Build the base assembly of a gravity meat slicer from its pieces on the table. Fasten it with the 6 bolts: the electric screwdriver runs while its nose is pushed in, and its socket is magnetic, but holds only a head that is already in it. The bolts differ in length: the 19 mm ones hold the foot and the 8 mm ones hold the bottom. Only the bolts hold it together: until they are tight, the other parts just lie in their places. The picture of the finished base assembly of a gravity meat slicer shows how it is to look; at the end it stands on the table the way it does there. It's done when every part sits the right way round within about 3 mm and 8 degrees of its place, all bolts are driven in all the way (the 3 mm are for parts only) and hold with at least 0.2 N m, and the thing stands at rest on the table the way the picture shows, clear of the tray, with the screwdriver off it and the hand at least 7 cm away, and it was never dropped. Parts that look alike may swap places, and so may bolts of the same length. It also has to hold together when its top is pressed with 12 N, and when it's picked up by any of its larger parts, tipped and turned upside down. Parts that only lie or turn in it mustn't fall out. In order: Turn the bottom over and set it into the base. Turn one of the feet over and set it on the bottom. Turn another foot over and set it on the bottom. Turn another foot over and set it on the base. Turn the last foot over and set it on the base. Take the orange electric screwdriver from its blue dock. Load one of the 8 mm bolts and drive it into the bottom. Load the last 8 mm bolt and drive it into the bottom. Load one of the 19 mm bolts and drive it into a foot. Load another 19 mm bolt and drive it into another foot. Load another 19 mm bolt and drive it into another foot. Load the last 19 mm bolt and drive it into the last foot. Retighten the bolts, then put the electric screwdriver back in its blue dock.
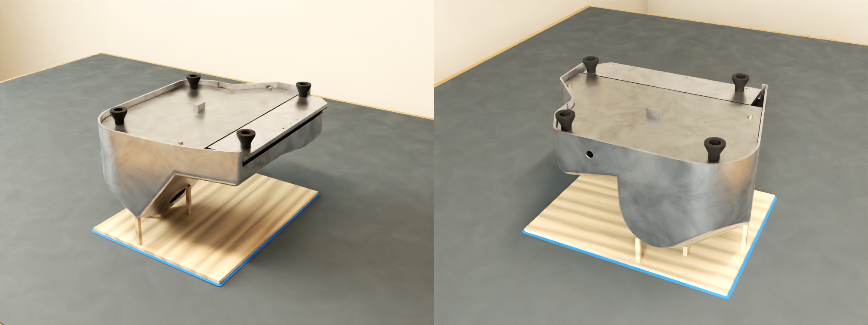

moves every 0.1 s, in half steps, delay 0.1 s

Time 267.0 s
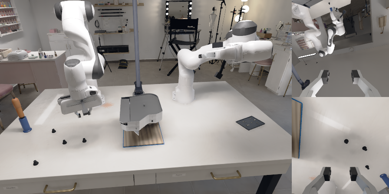C528 R413636446500600500413500450037e396510533 L558553445401509505493472404044e650566554

R473592493498490500504
R477584495498492500500
R483568496498492500500
R489548495
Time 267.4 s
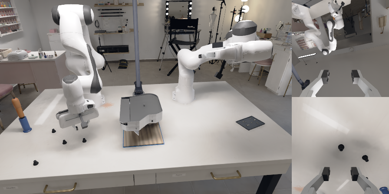C528 R408653445500600500417500444041e399515517 L558553445401509505493472404044e650566554

R496530497500498500500
hold
R500504500
hold
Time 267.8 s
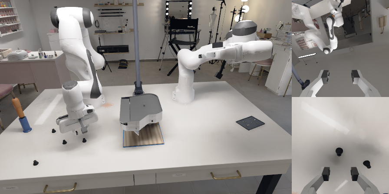C528 R407657444500600500417500444041e399517513 L558553445401509505493472404044e650566554

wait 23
R502502500500500500496
R502514498
R504526498500500500491
R504534500
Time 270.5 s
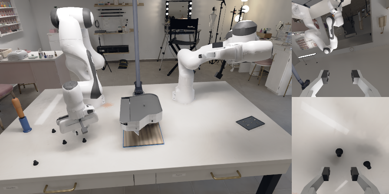C528 R408659444500600500417500444033e400519511 L558553445401509505493472404044e650566554

R504536502
R502534502
R502530500
R502524500
